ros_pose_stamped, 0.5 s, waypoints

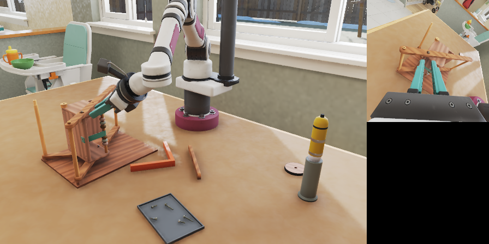R 464 61 960, 13 -84 -53, -85 -37 37, 17. Camera 865 758 1261, -66 -64 -40, -69 72 0
pose: {position: {x: 0.4643, y: 0.0608, z: 0.9596}, orientation: {x: 0.776, y: -0.404, z: 0.288, w: 0.390}}
gripper: {position: 0.0171}

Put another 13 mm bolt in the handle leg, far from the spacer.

pose: {position: {x: 0.4611, y: 0.1440, z: 0.8778}, orientation: {x: 0.932, y: -0.247, z: 0.078, w: 0.253}}
gripper: {position: 0.0151}
